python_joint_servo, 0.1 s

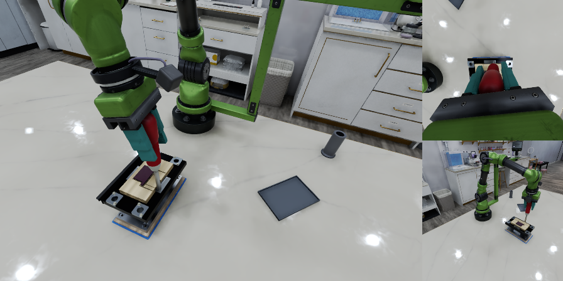R joints -2 12 6 96 -11 86 59, 385 103 231, -4 25 -97, 99 17 0, 38. Camera 607 294 500, -70 -25 -67, -38 92 6
arm.servo_j([-0.033, 0.215, 0.109, 1.675, -0.198, 1.503, 1.028])
arm.gripper.move(0.038)

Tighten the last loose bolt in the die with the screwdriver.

arm.servo_j([-0.034, 0.210, 0.109, 1.694, -0.188, 1.479, 1.032])
arm.gripper.move(0.000)
